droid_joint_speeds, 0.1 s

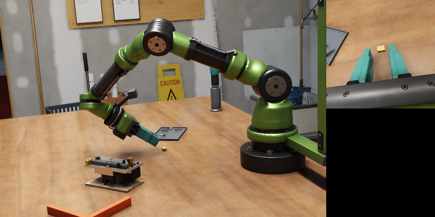R joints 9 59 -31 81 -38 110 -71, 271 -241 41, -80 1 -60, 1 100 0, 32. Camera 561 1185 455, -22 -95 -22, -97 24 -7

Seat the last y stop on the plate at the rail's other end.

[-0.12, 0.01, -0.21, 0.26, 0.26, -0.30, 0.02, 0.66]
